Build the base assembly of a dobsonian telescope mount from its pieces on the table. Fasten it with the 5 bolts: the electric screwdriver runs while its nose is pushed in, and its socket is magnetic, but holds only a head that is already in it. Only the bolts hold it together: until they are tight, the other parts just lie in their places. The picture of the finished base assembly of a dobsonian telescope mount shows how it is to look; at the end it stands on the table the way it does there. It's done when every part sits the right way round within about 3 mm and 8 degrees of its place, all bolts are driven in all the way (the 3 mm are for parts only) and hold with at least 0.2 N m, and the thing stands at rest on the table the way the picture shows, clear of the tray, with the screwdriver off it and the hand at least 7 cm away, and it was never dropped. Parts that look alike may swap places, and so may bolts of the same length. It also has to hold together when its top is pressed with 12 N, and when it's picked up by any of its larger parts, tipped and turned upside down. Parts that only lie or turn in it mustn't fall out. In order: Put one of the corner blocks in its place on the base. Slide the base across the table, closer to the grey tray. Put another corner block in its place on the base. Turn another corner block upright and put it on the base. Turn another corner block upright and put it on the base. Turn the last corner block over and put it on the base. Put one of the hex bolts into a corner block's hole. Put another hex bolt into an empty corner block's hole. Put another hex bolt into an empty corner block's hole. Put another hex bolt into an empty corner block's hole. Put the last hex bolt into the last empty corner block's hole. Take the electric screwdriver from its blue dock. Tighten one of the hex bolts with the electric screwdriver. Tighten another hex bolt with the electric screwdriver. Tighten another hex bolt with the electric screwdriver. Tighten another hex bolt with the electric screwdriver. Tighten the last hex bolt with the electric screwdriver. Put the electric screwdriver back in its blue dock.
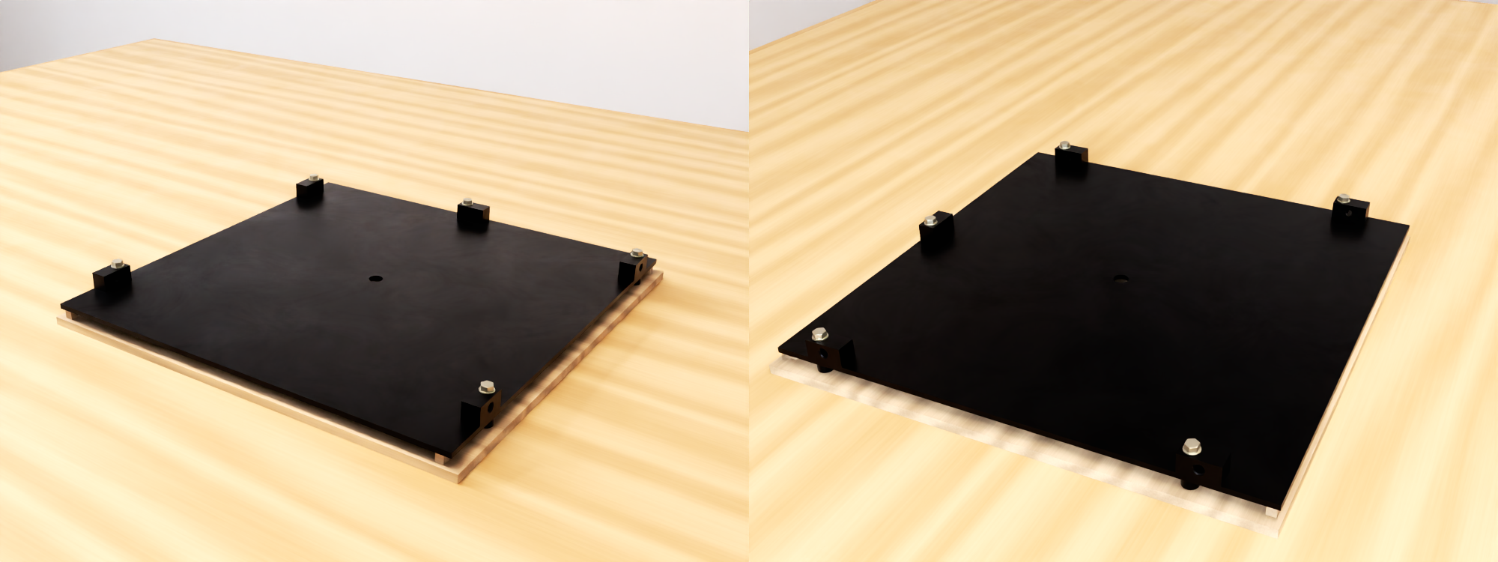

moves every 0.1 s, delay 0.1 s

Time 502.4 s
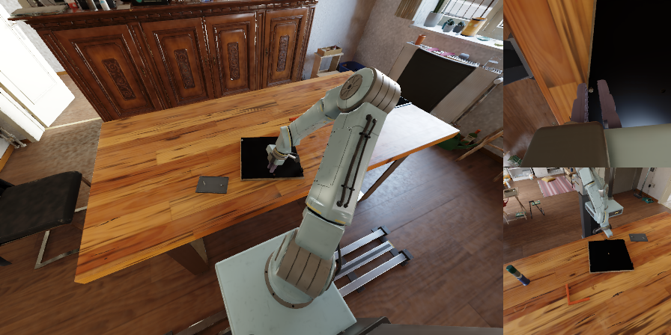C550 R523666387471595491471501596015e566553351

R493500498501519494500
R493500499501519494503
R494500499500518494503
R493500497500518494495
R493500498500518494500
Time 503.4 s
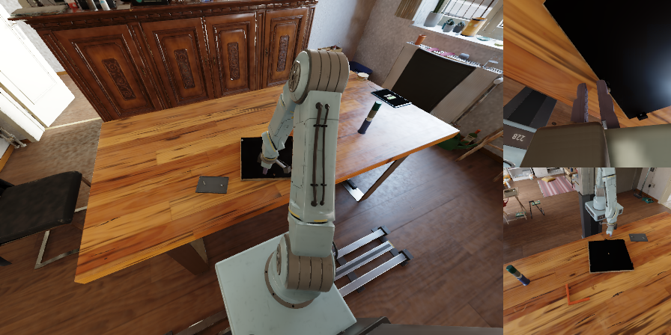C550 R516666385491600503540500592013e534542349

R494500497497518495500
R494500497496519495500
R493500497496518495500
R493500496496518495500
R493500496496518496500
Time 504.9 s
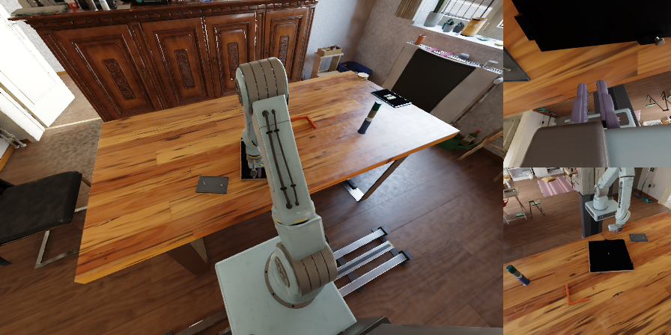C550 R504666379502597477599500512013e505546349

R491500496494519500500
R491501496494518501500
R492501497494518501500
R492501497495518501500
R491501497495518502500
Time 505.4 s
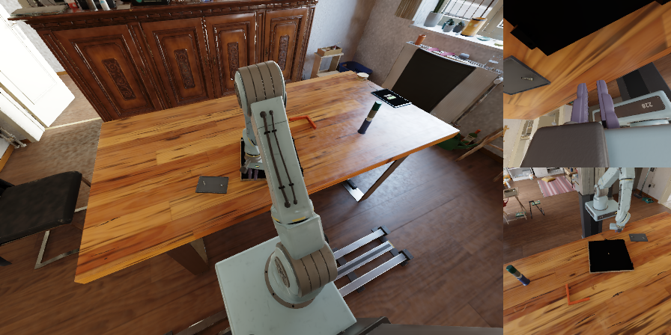C550 R499666377492594467597500477013e504548351

R491501497494518502500
R491501497494518502500
R491501497495518503500e501503503
R491501497495518503500
R490501498495518504500
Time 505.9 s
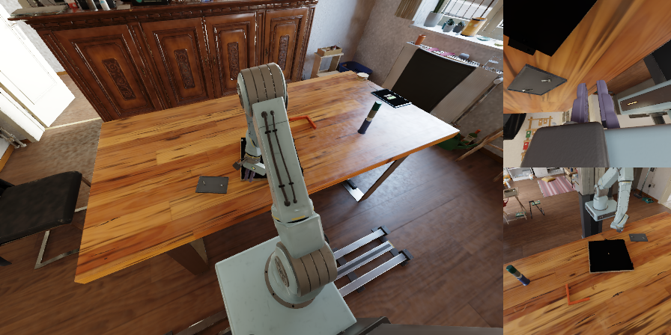C550 R494667375476590463584500445013e506550353

R490501498496519504500
R491500498496519504500
R491500497496518504500
R491500498496518505500
R491500499497518505500
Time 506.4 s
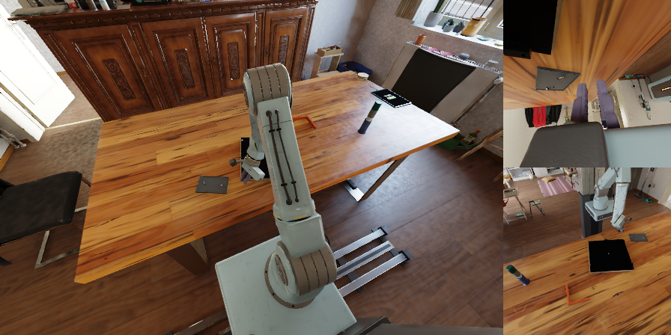C550 R490667374459585467563500422013e509551354

R491501499497518505500
R491501498497519505500
R492501499498519506500
R492501499499518506500
R492502499499518506500
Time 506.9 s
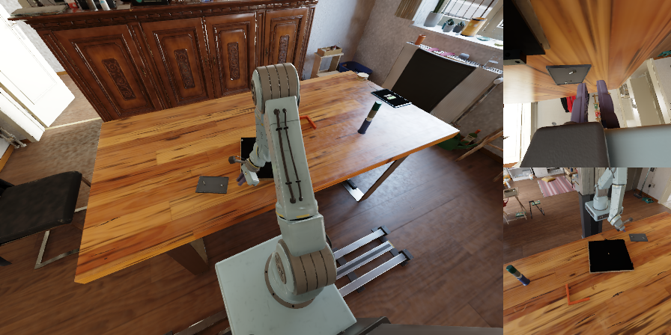C550 R484668374440578482528500404013e513551356

R491501499499518506500
R491501500499518506500
R491501500500519506500
R492502500500519506500
R493502500500518506500
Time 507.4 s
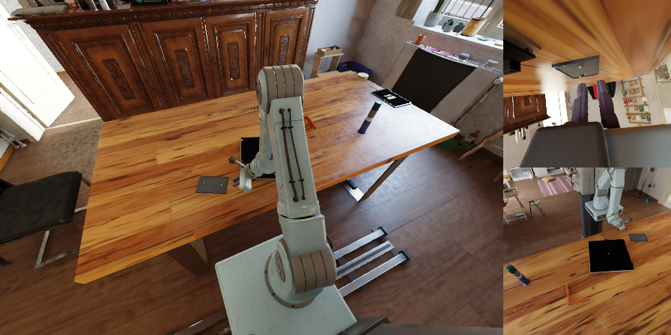C550 R480668373430572502498500400013e516552357

R493502500501518506500
R493503500502519506500
R493504500502519505500
R493504500502518505500
R495505499502515504500
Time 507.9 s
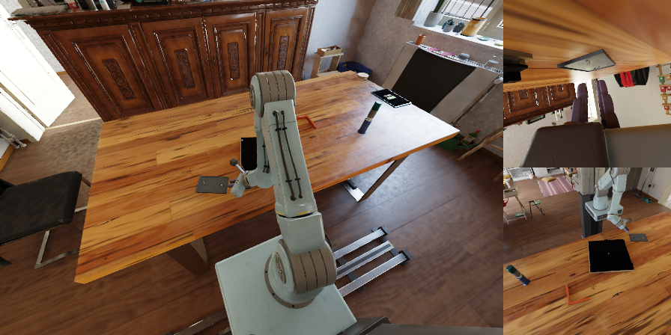C550 R476670373429563530461500408013e512556360

R497506499502512503500
R498505500501508502500
hold
R500501500
hold
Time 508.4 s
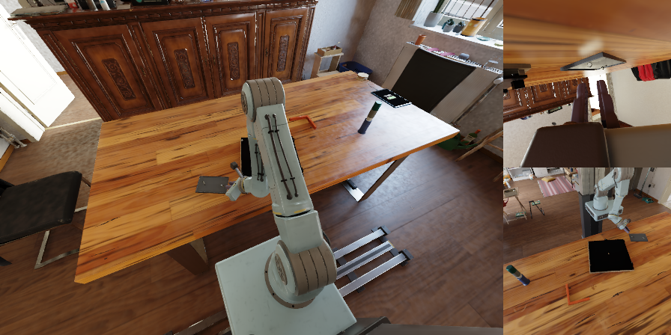C550 R474672373432559543447500415013e507561362

R500500500
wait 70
R497501502
R491504505
R486507507
R485509508501499501500
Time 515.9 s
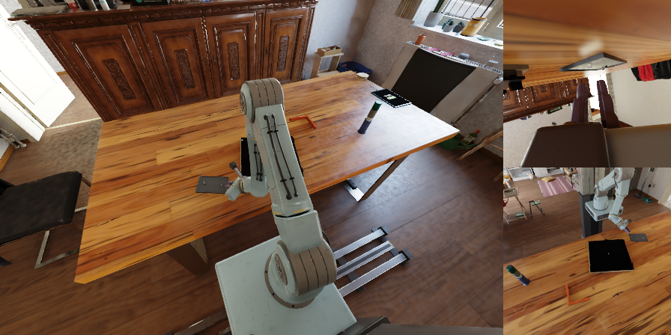C550 R473673374432559543447500415013e506562362

R486510508
R488512507
R491511505
R496510502
R499507501
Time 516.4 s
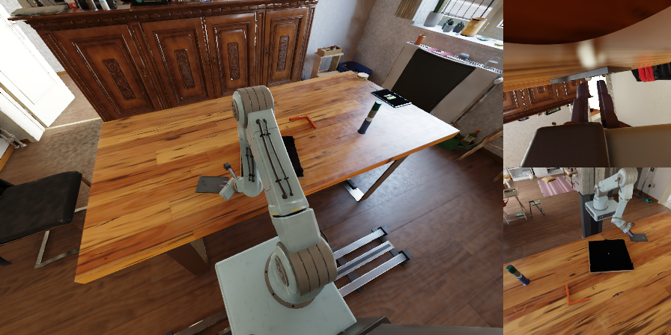C550 R466679378431558542448500415013e501568364

R500504500
hold
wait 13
R500500500
R499500500500500499487
hold
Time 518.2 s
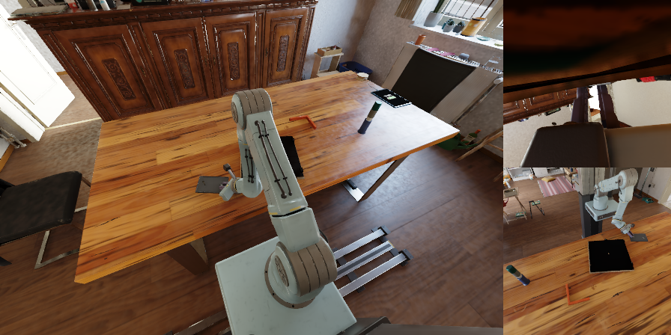C550 R466681378431558542448500415013e500570365

hold
hold
hold
hold
R500498499
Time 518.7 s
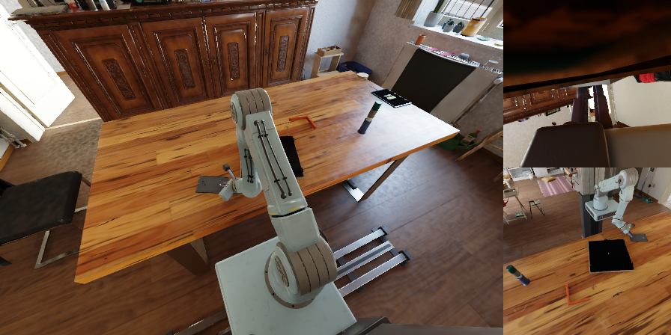C550 R465681378431559543448501415008e500569365

R500493500
R500488500
R500484500
R500484500
R500491500
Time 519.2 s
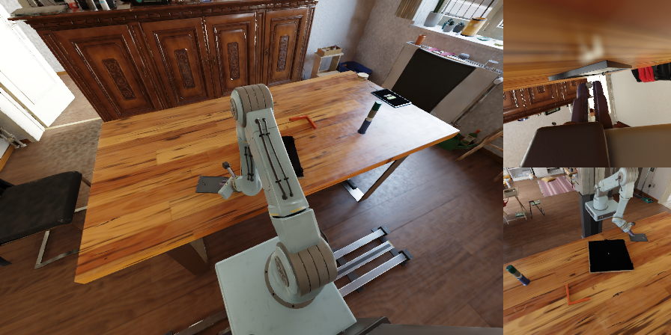C550 R465676378431559543448501415008e500564362

hold
hold
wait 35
R501499501
R504493506498499498500
R508488513497497495500
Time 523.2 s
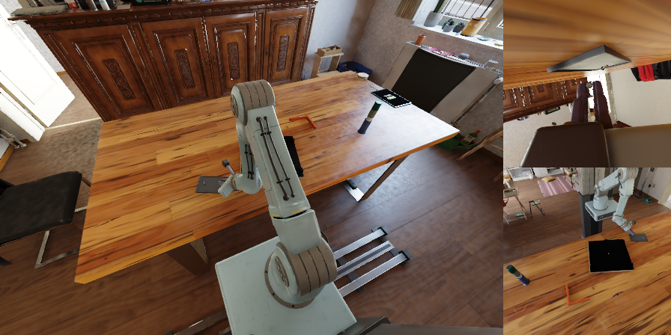C550 R465674378431559542448501415008e501562361

R515487520495495491500
R521489526493493488500e527477490
R527490527492492486500
R530492525493493485500
R528494520495494486500e529490498
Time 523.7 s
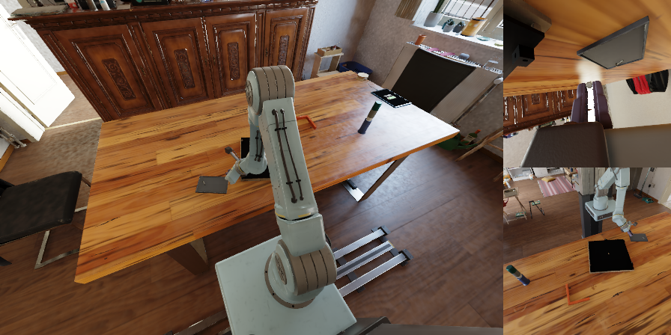C550 R474668389439574529457500410008e512551355

R524496516495495488500
R523497514496495489500e506496497
R525498513496494488500e485498494
R529498511495494487500e474499494
R533499510495493486500
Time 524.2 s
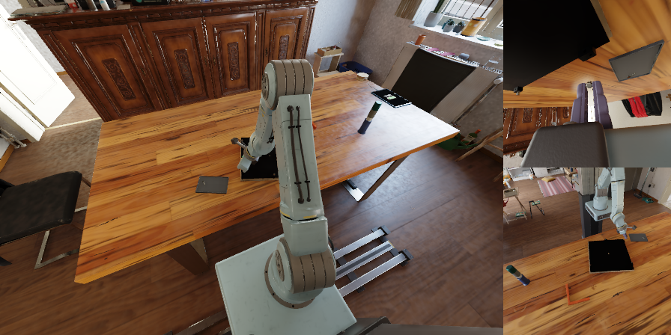C550 R489665398455588516467501406008e518547354

R536499510496493484500
R538500509496493483500
R538500507496492483500
R539500506496492483500
R541499504497492483500
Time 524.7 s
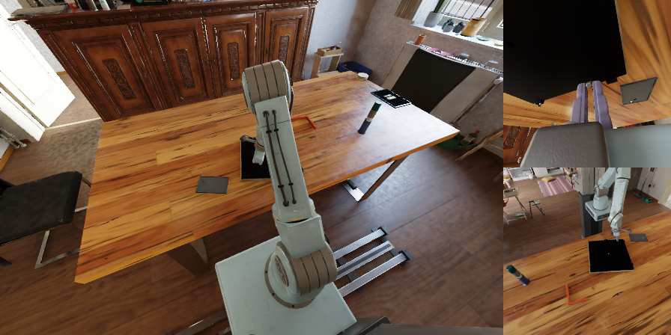C550 R508665403481598505480501402008e507549353

R541500502498493483500
R543501501498493483500
R544501499498492483500
R544502496499492483500
R545503493500492483500
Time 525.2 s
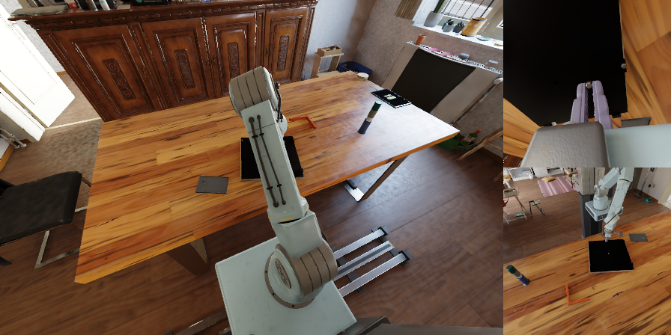C550 R531664404512599500495500400008e501554354

R545504492500493483500
R545505489500493484500
R544508486500493485500
R536510487501494487500
R525512489501496491500
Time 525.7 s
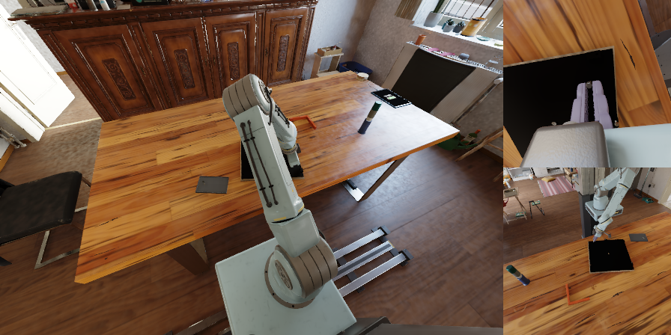C550 R555666400540592504509500400008e497559357

R513509492
hold
R500501499500500499500
hold
hold
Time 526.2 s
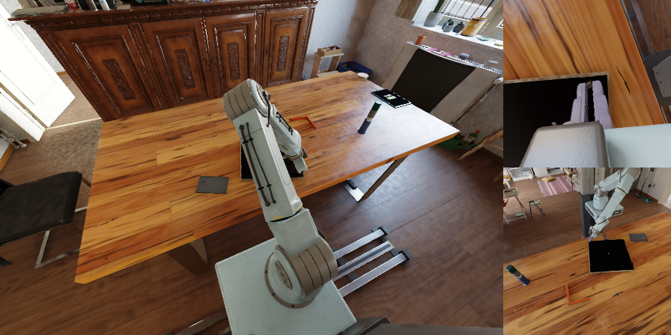C550 R562669397548588506513500401008e496563360

hold
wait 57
R500501500
R501503500499500501500
R501504500
R501504500
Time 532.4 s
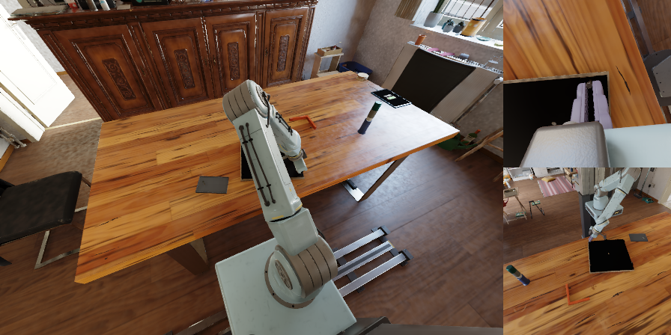C550 R563670397547588506513500401008e497564360

R500504500
R501504500
R500503500
R500502500
R499503500
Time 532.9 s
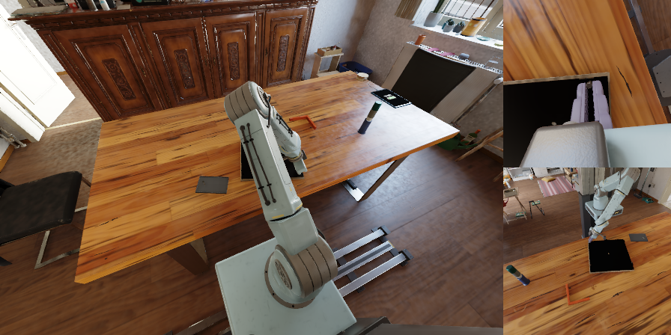C550 R563672397547588505513499401008e497565361

R500504500
R500504500
R500504500
R499505500
R499505500
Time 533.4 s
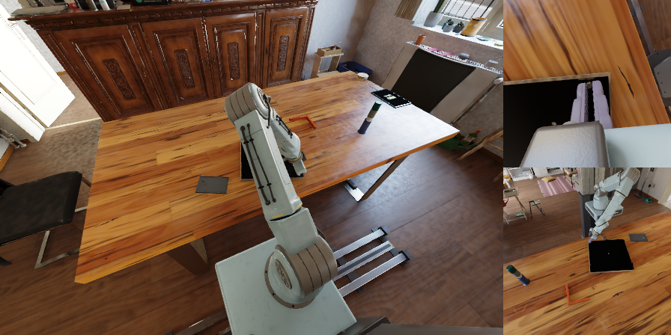C550 R563674397547588506512500401008e497566362

R500504500
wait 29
R500501499
R501499499
hold
hold
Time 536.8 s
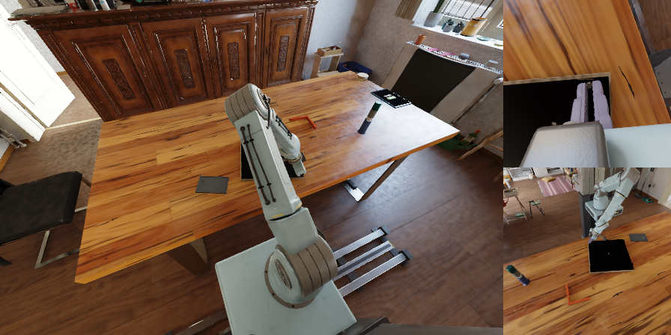C550 R563675397547588506513500401008e497567363

R500501500
R500502500
hold
hold
hold
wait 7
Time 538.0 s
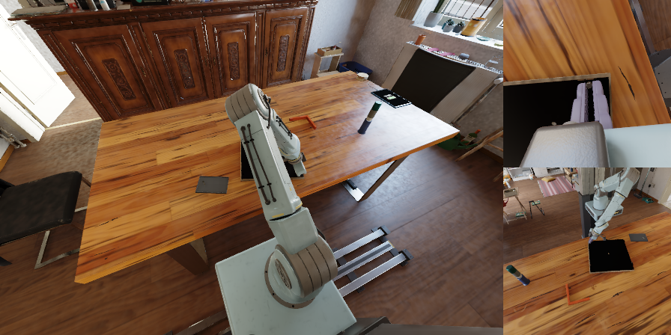C550 R563675397547588506513500401008e498567363

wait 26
R500500500500500500514
R500500500500500500504
hold
hold
R500500500500500500503
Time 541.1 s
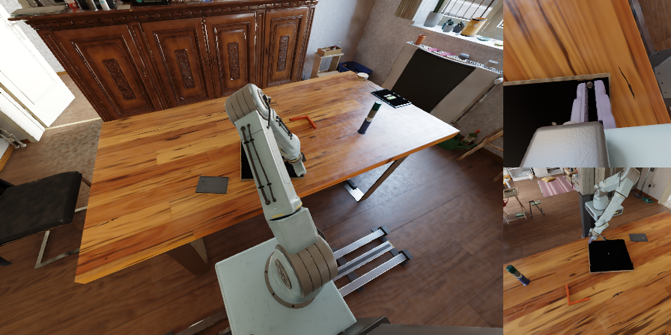C550 R563675397547588506513500401012e498567363

R500499501
R500498501
R500494501
R500490501
R500487501
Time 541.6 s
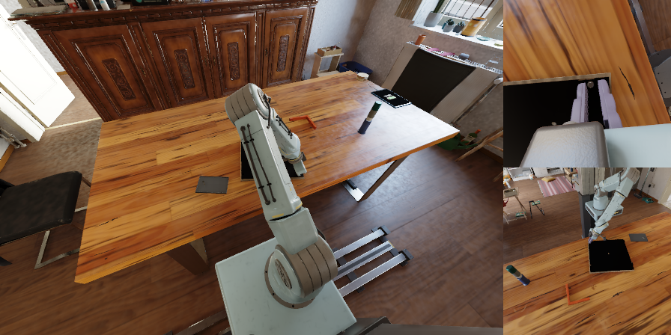C550 R563674397547588506513500401015e497566362

R500486501
R500490501
hold
hold
hold
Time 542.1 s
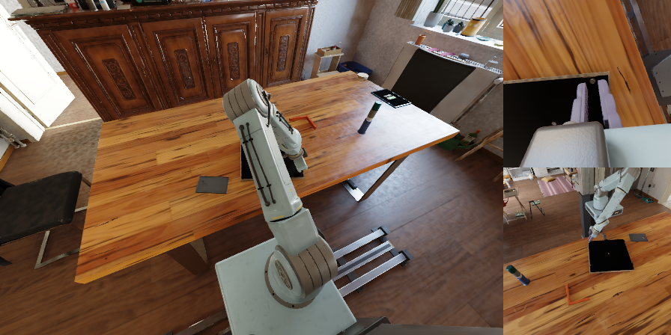C550 R563669397547588506513500401015e497563360

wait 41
R500499500
R500494500
R500489500
R500485500
R500486500
R500492500
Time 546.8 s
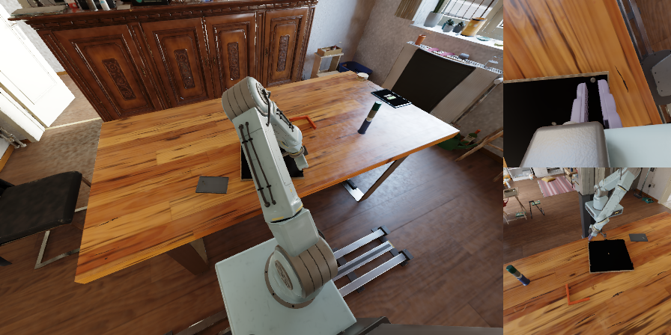C550 R563666397547588506513500401015e496560358

hold
hold
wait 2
B500503500
B500513500
B500528500
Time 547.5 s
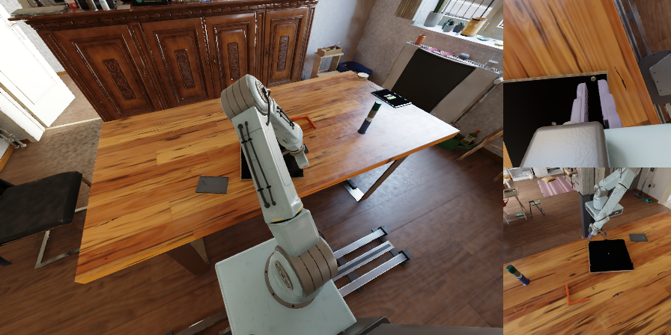C550 R563663397547588506513500401015e496559357

B500543500
B500552500
B500555500
B500553500
B500545500
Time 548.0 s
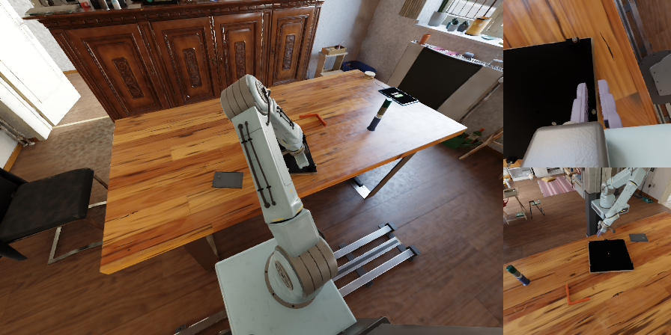C550 R563663397547588506513500401015e496559357

B500533500
B500517500
hold
hold
hold
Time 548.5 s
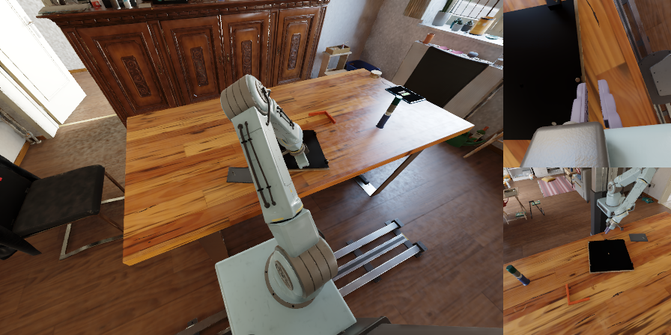C550 R563663397547588506513500401015e496559357

hold
hold
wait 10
R499500500
R493500500500496503500
R487500500499492506500
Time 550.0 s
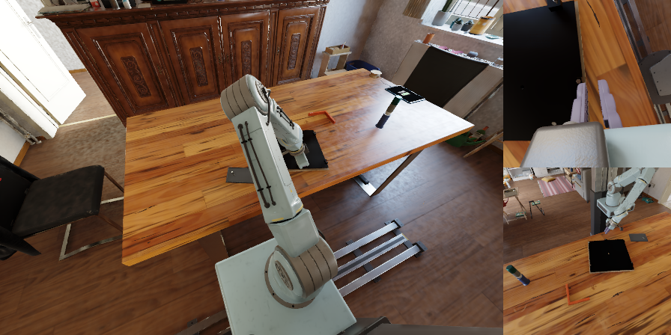C550 R563663397547588506513500401015e496559357

R481500500498488508500
R475501502497485510500
R473501502496485511500
R474501501496485511503
R473501501496484511503
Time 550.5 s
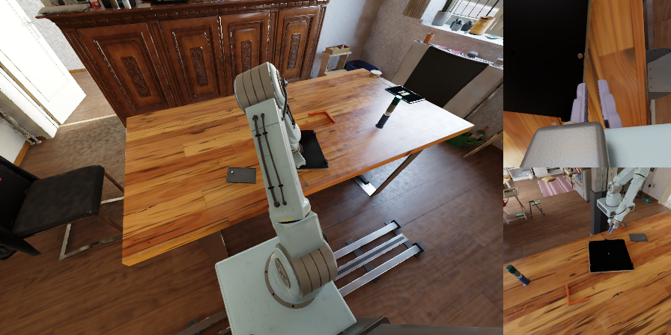C550 R552663398531594510534499406015e506550353

R474501501495484510503
R474502502494485510496
R474502501493485510500
R475501500493485509500
R475501500493485509500
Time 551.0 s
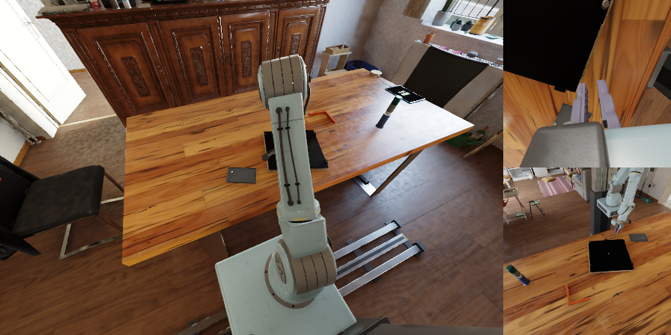C550 R538664399510599507560499420013e518546352

R475501500492484509500
R477502500492485508500
R475501499491485507500
R474501499491484506500
R475501499491485506500
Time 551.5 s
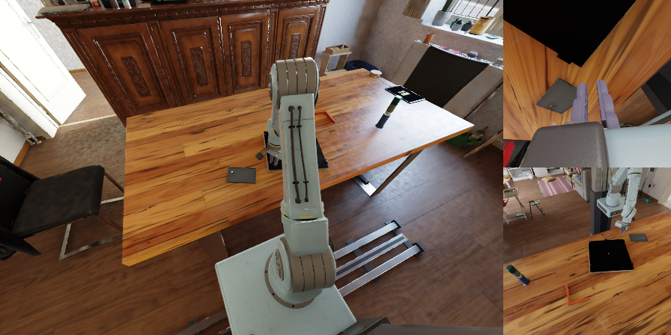C550 R525665399496600495579500438013e523548355

R476501499490485506500
R476501499489485505500
R475502499489485504500
R475502500490485504500
R476502500489484503500
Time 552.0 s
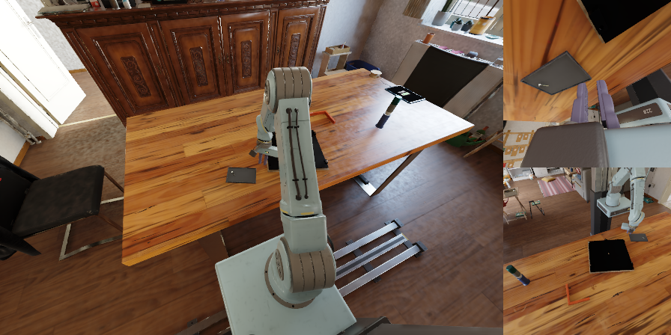C550 R511665398491595472594499466013e521554360

R478502499489485502500
R478502499489485502500
R478502499489485502500
R477503500489485501500
R477503500489485500500
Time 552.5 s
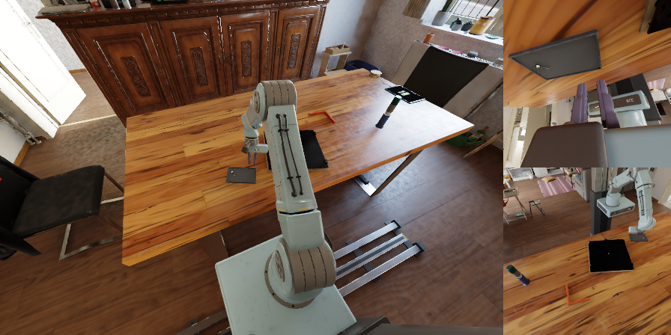C550 R498666398497587451600500495013e515565366

R478502500489485499500
R478502499489485498500
R478502499489484498500
R478504499489484497500
R479505500489485496500
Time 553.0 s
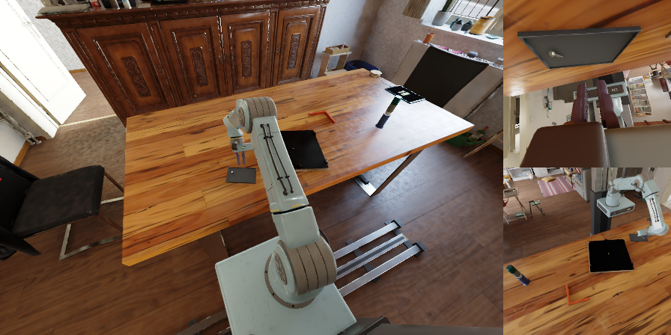C550 R486667398516575436597500524013e503580371

R479507500489485496500
R481508500490486496500
R485510500493489497500
R490510500496493498500
R496506500498497498500
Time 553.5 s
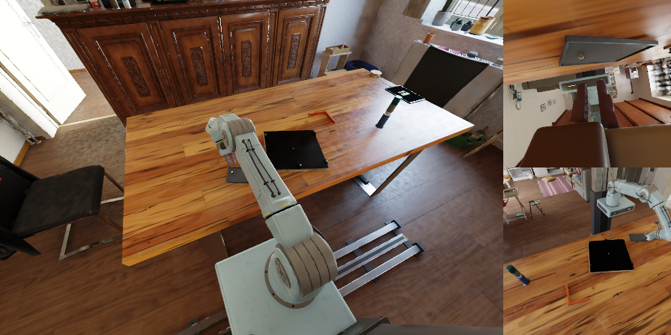C550 R476671398538561430588500548013e489599371

R499502500499499499500
hold
hold
hold
hold
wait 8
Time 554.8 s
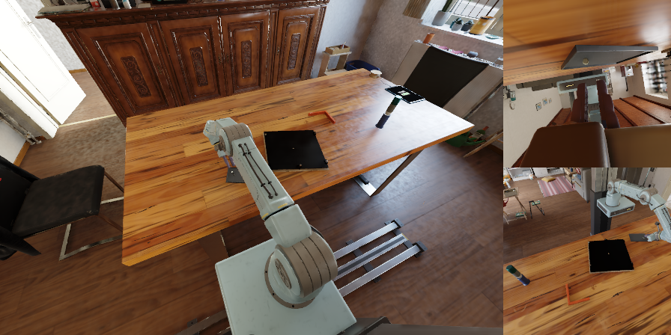C550 R474672398541559430586500551013e487602371

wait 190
R499501502
R496503505
R494505507
R494505508
R495504506
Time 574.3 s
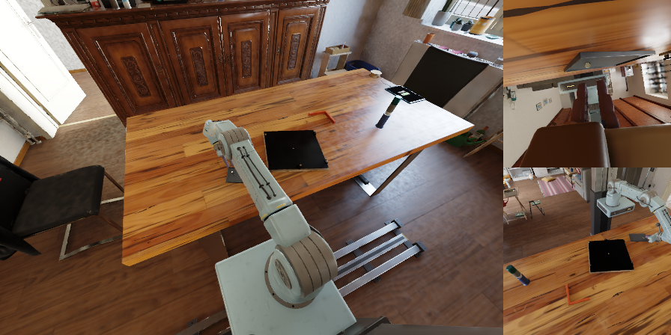C550 R473674401541559430586500551013e486607371

hold
hold
hold
hold
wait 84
R501502499
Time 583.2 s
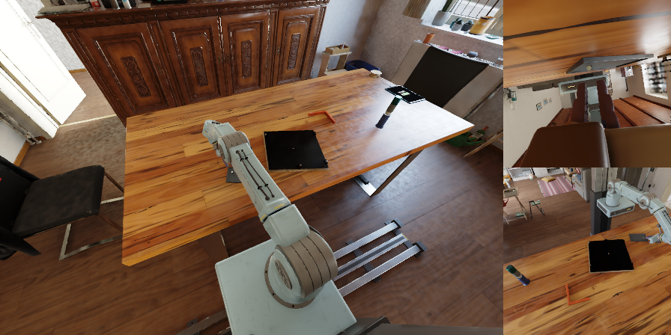C550 R472674402541559430586500551013e485611371

R504505494
R507508489
R508510487
R506512489
R504510494
